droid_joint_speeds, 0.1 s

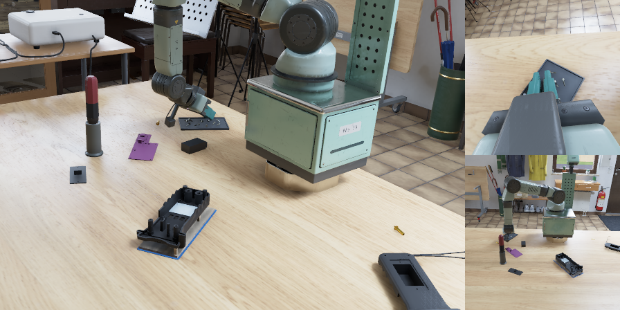R joints 64 68 -4 112 103 -51 -1, -22 -430 789, -79 -18 -59, -22 98 0, 10. Camera 1019 914 1405, -59 -70 -40, -78 63 6

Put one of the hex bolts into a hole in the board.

[0.00, 0.05, 0.00, -0.04, -0.01, 0.01, 0.02, 0.89]
